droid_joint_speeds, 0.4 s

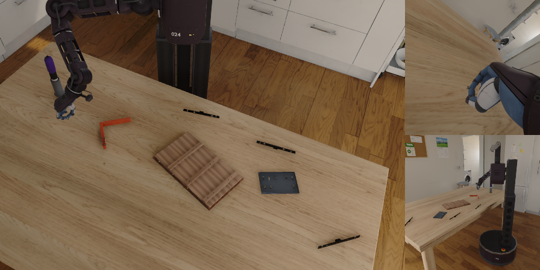R joints 40 88 -79 112 26 -63 112, 358 -468 67, 1 -3 -100, 54 -84 3, 0, tips 14 33 90, 16 44 91, 5 38 53, -8 36 47, -18 35 43. Torso joints 679. Base. Camera 1320 16 1208, -62 5 -79, 1 100 6

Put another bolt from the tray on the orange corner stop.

[-0.12, 0.00, -0.05, 0.14, -0.62, 0.58, -0.38, 1.00, 0.000, 0.000, 0.000, 0.000, 0.000, 0.000, 0.000, 0.000, 0.000, 0.000, 0.000, 0.000, 0.000, 0.000, 0.000, 0.000, 0.000, 0.000, 0.000]
